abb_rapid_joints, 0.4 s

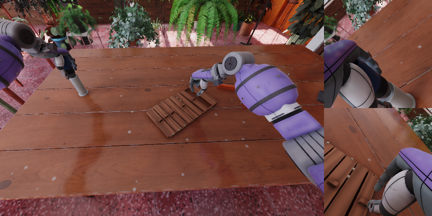R joints 89 20 -50 70 63 -65 -19, 647 -38 66, 2 2 -100, 62 79 3, 9, tips 15 30 124, 15 64 125, 7 44 74, -10 40 66. L joints 73 65 -24 75 57 -68 11, 575 535 135, -1 3 -100, -97 -26 0, 52, tips 15 -13 124, 21 -80 126, 4 -80 125, -12 -81 122. Torso joints 360. Base. Head 13 50. Camera 181 17 475, 63 14 -77, 22 -97 0
T_ROB_R: MoveAbsJ [89.0,19.9,-50.1,69.6,63.1,-64.6,-18.7], vmax, fine, tool0;
T_ROB_R: g_MoveTo 9.0;
T_ROB_R: Set_thumb [15.2,29.7,124.0];
T_ROB_R: Set_index [15.3,63.8,125.5];
T_ROB_R: Set_middle [6.6,43.7,73.9];
T_ROB_R: Set_ring [-9.9,40.4,65.9];
T_ROB_L: MoveAbsJ [72.6,64.9,-23.6,75.3,57.3,-68.0,11.3], vmax, fine, tool0;
T_ROB_L: g_MoveTo 52.0;
T_ROB_L: Set_thumb [15.1,-13.0,124.2];
T_ROB_L: Set_index [21.1,-79.7,125.6];
T_ROB_L: Set_middle [4.0,-80.3,125.2];
T_ROB_L: Set_ring [-12.1,-81.3,121.8];
Set_torso [360.2];
Set_base [0.0,0.0,0.0];
Set_head [12.9,50.1];

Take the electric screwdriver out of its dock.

T_ROB_R: g_MoveTo 8.8;
T_ROB_R: Set_thumb [15.4,30.3,124.1];
T_ROB_R: Set_index [15.2,63.1,125.5];
T_ROB_R: Set_middle [6.6,43.7,73.5];
T_ROB_R: Set_ring [-9.9,40.7,65.9];
T_ROB_L: MoveAbsJ [72.9,64.9,-23.7,74.9,57.5,-68.6,11.0], vmax, fine, tool0;
T_ROB_L: g_MoveTo 17.7;
T_ROB_L: Set_thumb [17.1,-41.6,118.3];
T_ROB_L: Set_index [20.1,-62.9,122.6];
T_ROB_L: Set_middle [4.0,-70.8,123.2];
T_ROB_L: Set_ring [-12.1,-72.2,121.8];
Set_base [0.1,-0.2,0.0];
Set_head [12.8,50.1];
